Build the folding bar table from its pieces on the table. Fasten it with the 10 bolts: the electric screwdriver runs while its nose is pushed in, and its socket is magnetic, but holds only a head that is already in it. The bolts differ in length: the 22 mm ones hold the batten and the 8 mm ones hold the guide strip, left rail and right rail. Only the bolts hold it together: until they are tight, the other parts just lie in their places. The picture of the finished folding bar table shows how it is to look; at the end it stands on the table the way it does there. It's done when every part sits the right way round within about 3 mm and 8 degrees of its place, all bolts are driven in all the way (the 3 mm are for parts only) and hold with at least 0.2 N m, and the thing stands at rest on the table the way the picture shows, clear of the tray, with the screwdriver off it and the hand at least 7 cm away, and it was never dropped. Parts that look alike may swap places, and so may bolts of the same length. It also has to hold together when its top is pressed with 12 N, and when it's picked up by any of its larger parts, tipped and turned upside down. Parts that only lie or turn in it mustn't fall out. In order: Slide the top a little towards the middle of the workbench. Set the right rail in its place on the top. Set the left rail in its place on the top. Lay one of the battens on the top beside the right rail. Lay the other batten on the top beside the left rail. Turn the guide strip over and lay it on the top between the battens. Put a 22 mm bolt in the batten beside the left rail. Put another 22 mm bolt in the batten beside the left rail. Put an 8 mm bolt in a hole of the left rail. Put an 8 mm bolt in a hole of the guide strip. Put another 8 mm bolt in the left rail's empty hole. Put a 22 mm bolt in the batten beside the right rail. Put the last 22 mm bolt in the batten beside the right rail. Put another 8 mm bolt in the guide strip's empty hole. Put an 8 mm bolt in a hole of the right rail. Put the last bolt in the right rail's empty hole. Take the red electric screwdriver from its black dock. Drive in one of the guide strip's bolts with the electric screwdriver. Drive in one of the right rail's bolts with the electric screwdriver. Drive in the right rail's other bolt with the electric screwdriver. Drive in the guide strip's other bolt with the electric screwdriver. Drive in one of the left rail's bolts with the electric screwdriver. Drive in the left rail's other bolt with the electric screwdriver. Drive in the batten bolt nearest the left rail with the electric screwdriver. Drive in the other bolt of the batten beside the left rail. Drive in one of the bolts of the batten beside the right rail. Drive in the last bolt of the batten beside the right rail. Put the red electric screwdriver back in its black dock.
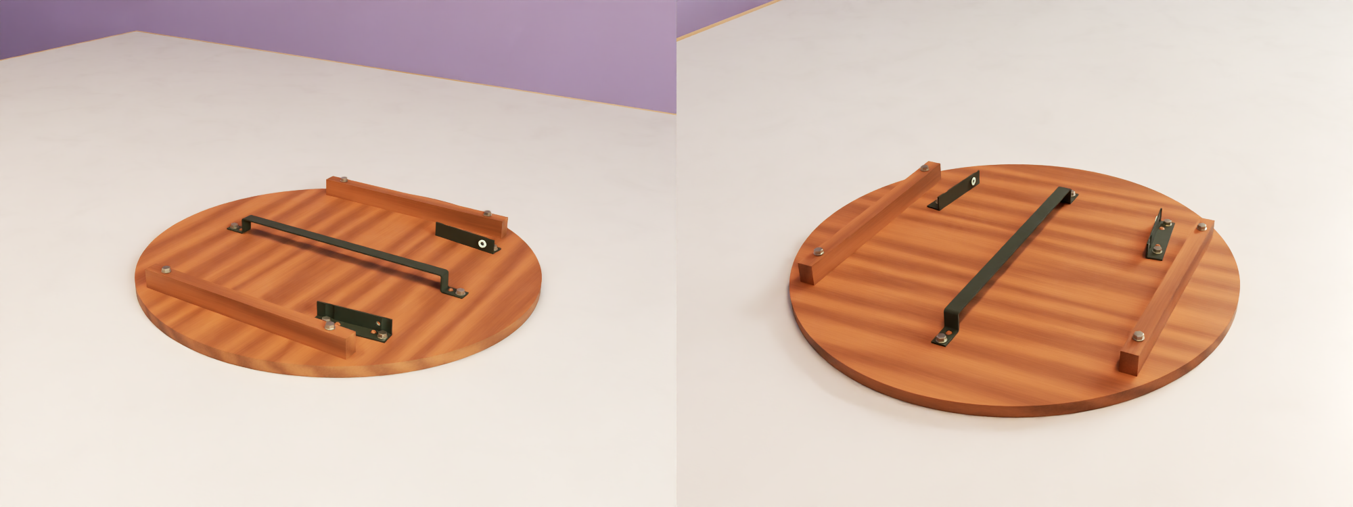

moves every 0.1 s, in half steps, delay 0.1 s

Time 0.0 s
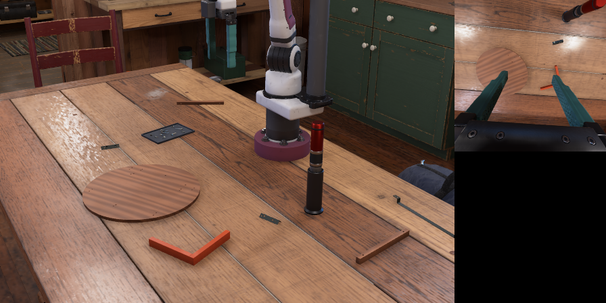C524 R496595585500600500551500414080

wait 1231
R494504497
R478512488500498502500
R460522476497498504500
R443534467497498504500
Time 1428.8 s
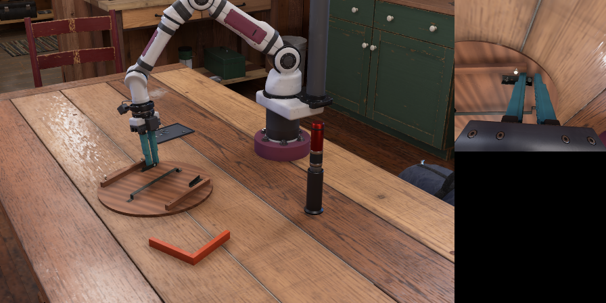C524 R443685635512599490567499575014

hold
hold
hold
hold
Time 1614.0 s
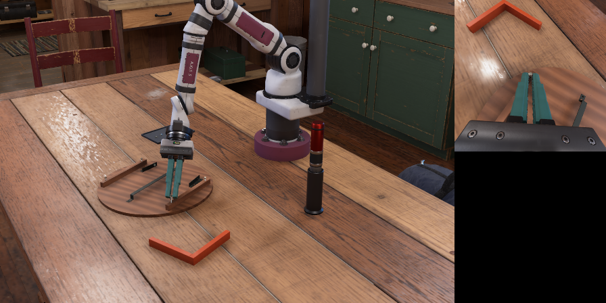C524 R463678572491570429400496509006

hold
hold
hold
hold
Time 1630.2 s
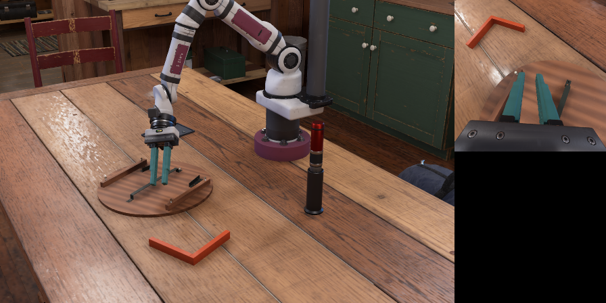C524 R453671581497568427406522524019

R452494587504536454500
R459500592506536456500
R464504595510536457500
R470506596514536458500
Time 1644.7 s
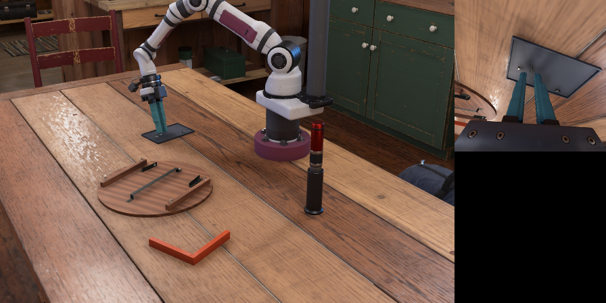C524 R444683691520593469560514579013

R500512502
R500508500
R500504500
R500502500500500500487
hold
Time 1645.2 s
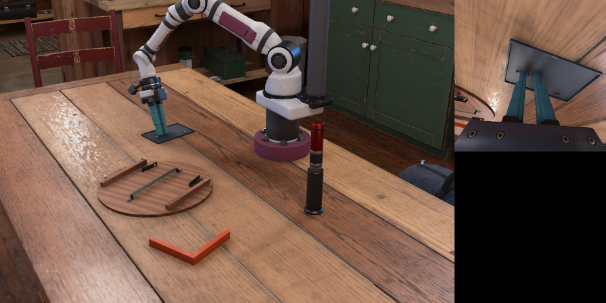C524 R444685691520593469560514579013

hold
hold
hold
hold
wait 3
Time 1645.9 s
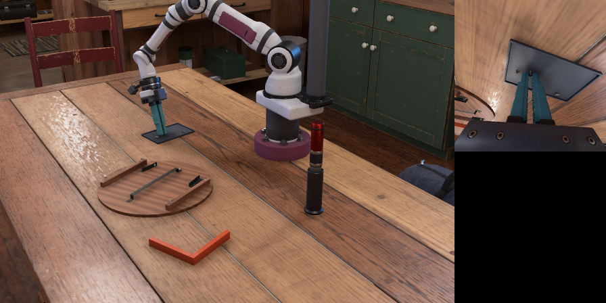C524 R444685692520593469560514579006

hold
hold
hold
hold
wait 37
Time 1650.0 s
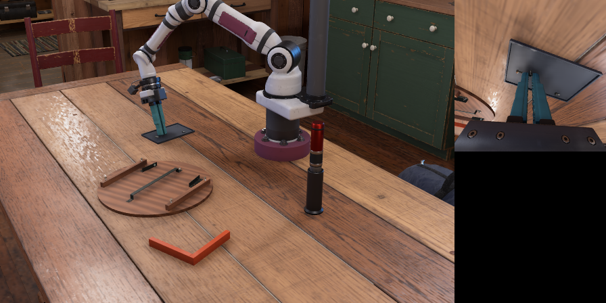C524 R444685692520593469560514579006

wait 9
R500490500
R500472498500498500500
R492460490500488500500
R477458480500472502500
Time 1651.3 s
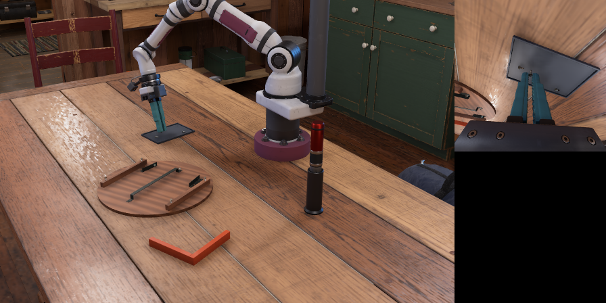C524 R444681691520593469558514580006

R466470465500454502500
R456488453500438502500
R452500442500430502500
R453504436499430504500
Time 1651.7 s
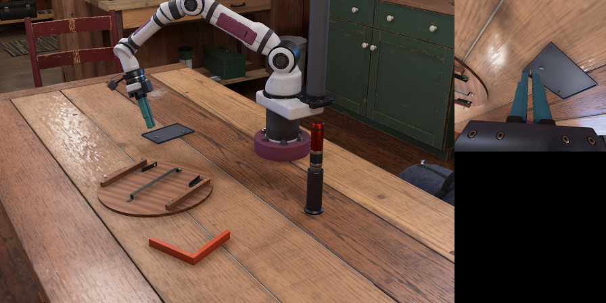C524 R436676683530593479523514596006

R454504429500430502500
R455502423500430502500
R460502420500432502500
R464500416500434500500
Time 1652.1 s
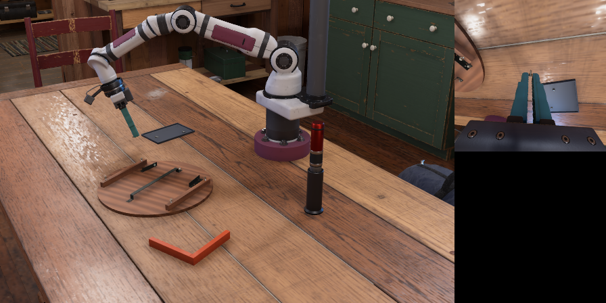C524 R426676666535594498470514594006

R472500418500438498500
R478502421500444498500
R486512434500456500500
R492524454500470500500
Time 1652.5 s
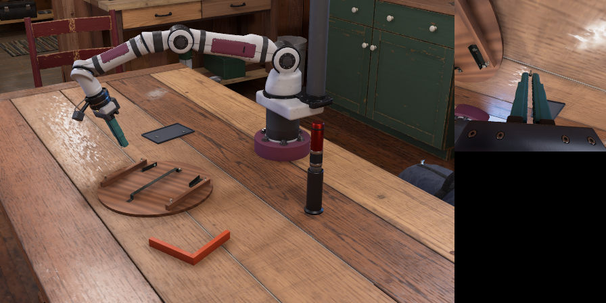C524 R420677649534593515432514572006

R495532471500482500500
R497536483
R497532491498496502500
R498524498
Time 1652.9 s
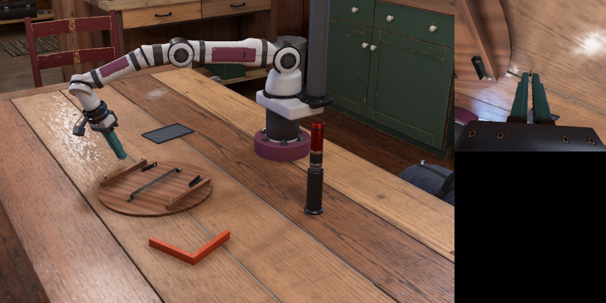C524 R420684643532593519424514563006

R498514500500500500500
R498506500
hold
hold
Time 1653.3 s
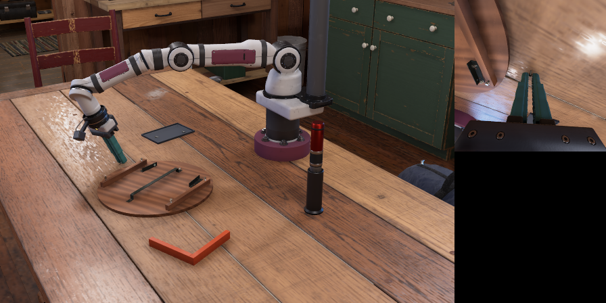C524 R420686643532593519423514563006

hold
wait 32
R500504500500500500515
R500504500500500500513
hold
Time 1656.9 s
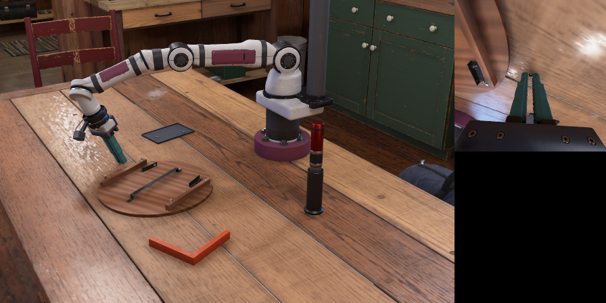C524 R420686642532593519424514563014

hold
R499504504500500502500
R499496504493500507500
R499488504486500512500
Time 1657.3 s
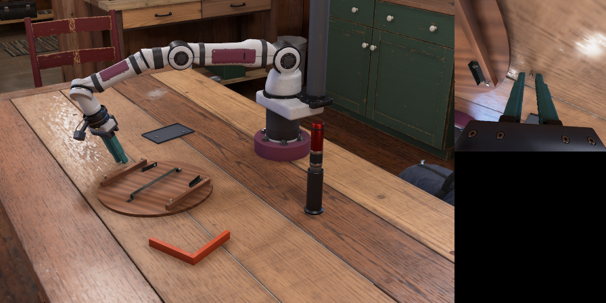C524 R420686642531593518423514563019

R498488500481502517500
R498494498476502522500
R498498498473502526500
R498500498471502527500
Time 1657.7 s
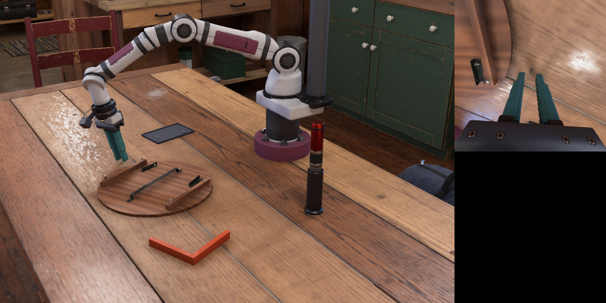C524 R419684642517598502422513561019

R498500498468502529500
R498498498466502528500
R498496498469502527500
R498496498473502524500
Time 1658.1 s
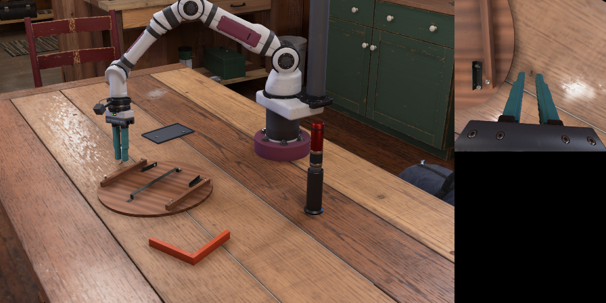C524 R419684642496597478421510560019

R498498498476502520500
R498498498478502518500
R498498498478502518500
R498498498478502518500
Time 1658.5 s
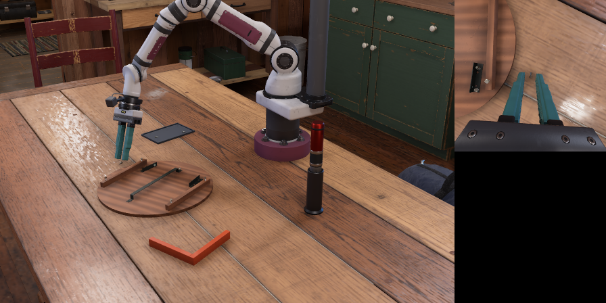C524 R419683641480590462420508560019

R498498498481502517500
R498498498481500517500
R498500498478500518500
R498500498478502520500
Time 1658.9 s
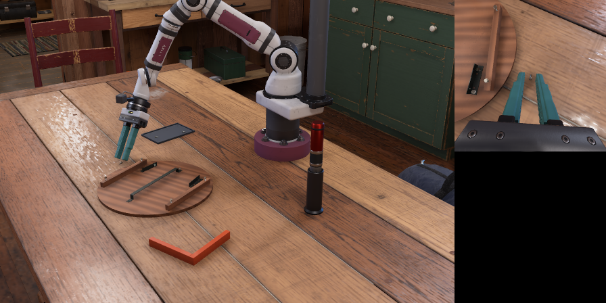C524 R419683641469580449420506559019

R498498500476502522500
R498498498473500526500
R498498498468500529500
R498498498466502530500
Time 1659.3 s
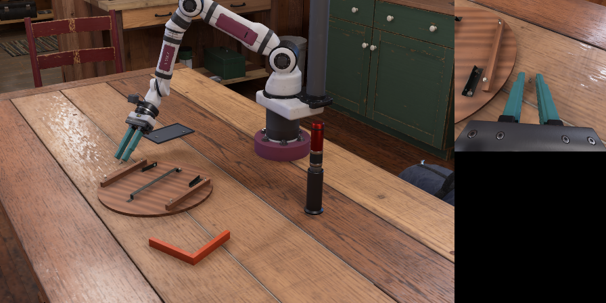C524 R418683641455562436420503559019

R498500498471502527500
R498500500478502522500
R498500500485502514500
hold
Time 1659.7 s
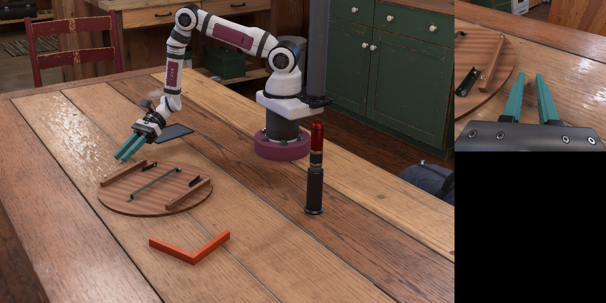C524 R418682641444539427421501561019

hold
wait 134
R500502500500500500494
R502506500500502500500
R502508500500504500500
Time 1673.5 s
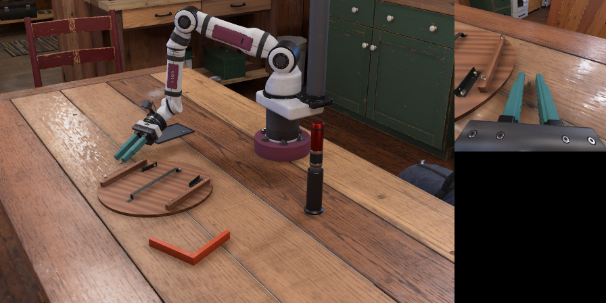C524 R418683641444537426421501561019

R502510500
R502508500
R500504500
hold
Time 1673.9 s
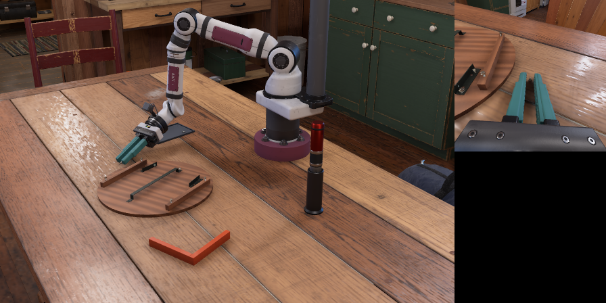C524 R418685641443537427422501562013

hold
R500500500500500500487
hold
hold
hold
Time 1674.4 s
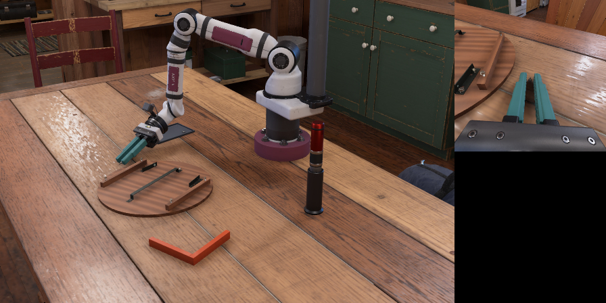C524 R418685641443537427422501562007

hold
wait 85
R500496500
R500478498
R501460492500496500500
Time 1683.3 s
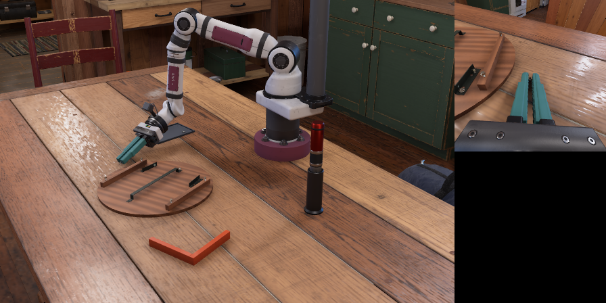C524 R418684641443537427422501562006

R505444470498488498500
R510438447495478495500
R518448426495466493500
R524460413496458491500
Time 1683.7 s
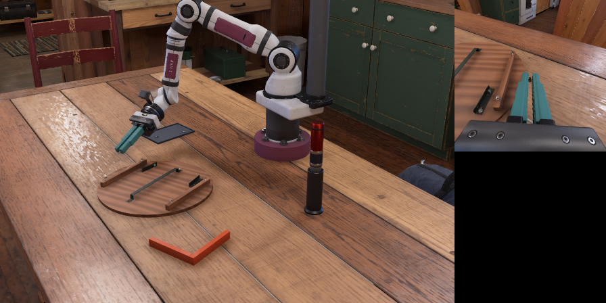C524 R420672632452538421415504553006

R535470411500456488500
R544478413505454485500
R549486419509452483500
R554492428515452482500
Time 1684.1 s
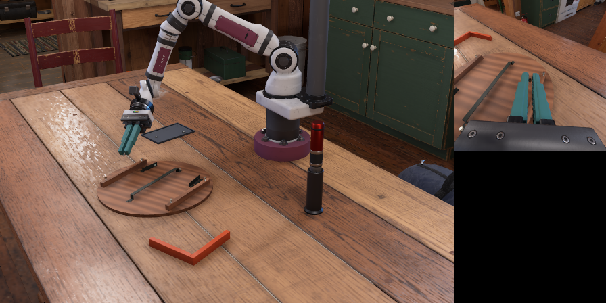C524 R428666613485543411403512522006

R554500437521456484500
R553508443527458485500
R547512454533460486500
R541516465538464491500
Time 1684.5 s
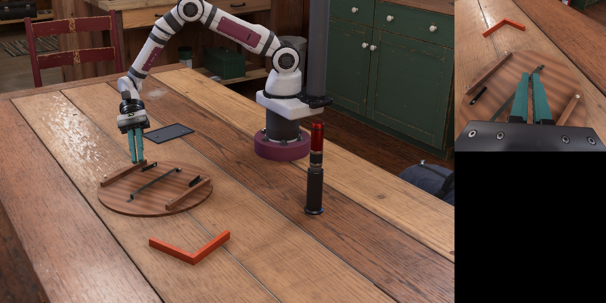C524 R440666599520558421403523493006

R531520473542470495500
R522520480545474500500
R511522484546478506500
R499522484547482511500
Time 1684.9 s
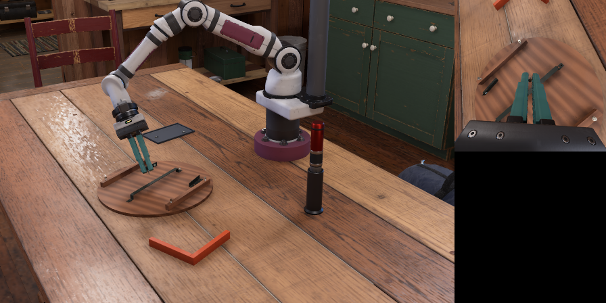C524 R446671593537579451407531480006

R487520479548486517500
R480516476547490523500
R470512472541494530500
R463510467538496535500
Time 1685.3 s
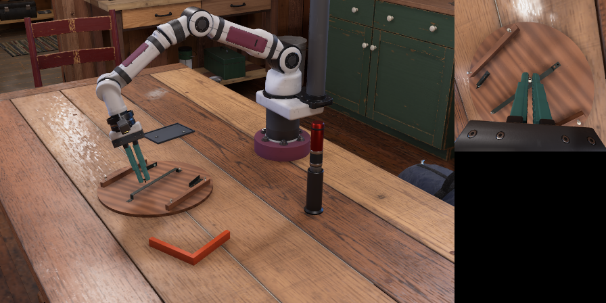C524 R443675589528595486405525481006

R460510460536498539500
R463512459528500538500
R473522469515500527500
R487528483505500515500
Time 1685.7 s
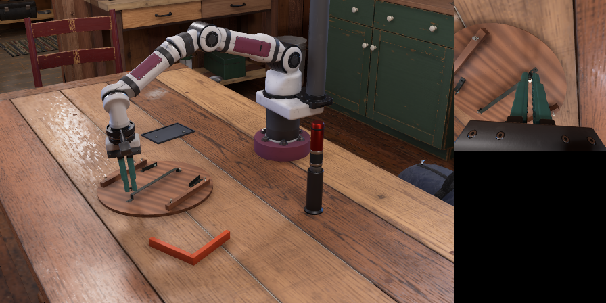C524 R435678580502599510401504484006

R495518493501500506500
hold
hold
hold
hold
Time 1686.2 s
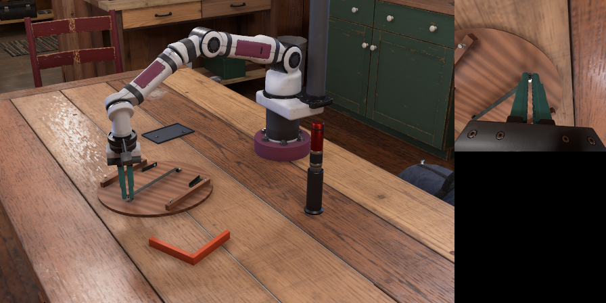C524 R434681579498599511401500484006

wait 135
R500502500
R498506502
R498508502
R500508500500500498500
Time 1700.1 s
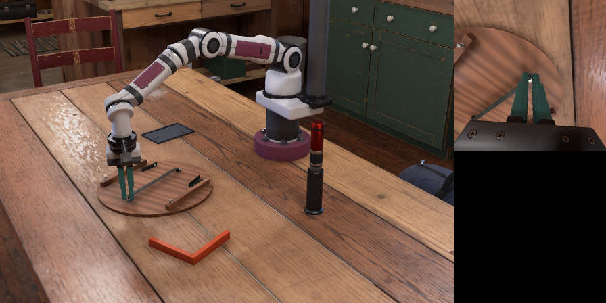C524 R434682579498599511401500484006

R500504500
hold
hold
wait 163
R500500500502500498500
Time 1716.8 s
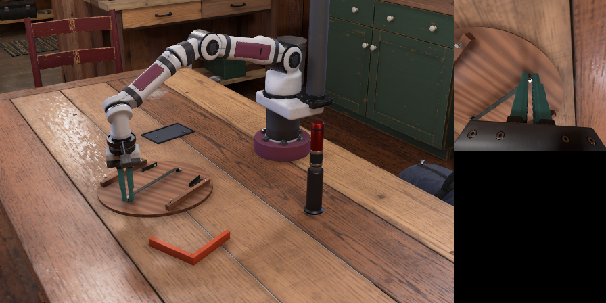C524 R434682579499599511401501484006

R500500500507500495500
hold
hold
hold
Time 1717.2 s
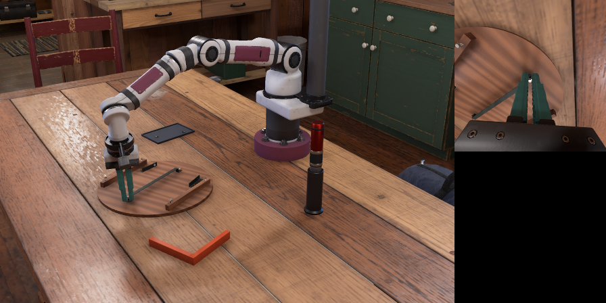C524 R434682579501599514401503484006

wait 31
R500502500
R500504500
R500504500
hold
R500502500
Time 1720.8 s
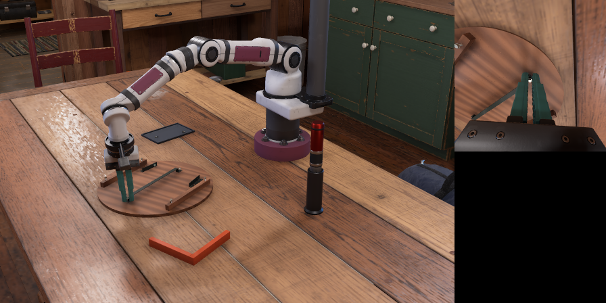C524 R434683579501599514401503484006

R500504500
hold
R500502500
R500504500
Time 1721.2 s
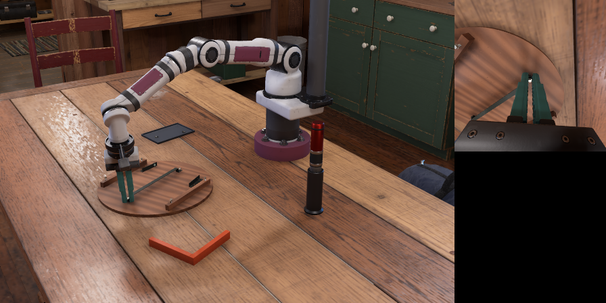C524 R434684579501599514401503484006

hold
R500502500
R500502500
hold
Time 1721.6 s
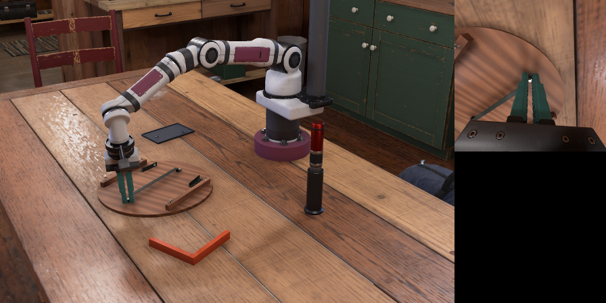C524 R434684579501599514401503484006

hold
hold
hold
hold
hold
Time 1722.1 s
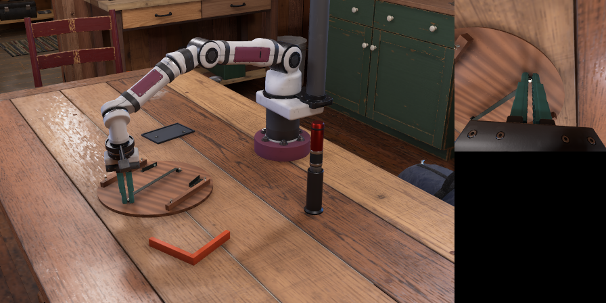C524 R434684579501599514401503484006

hold
hold
hold
hold
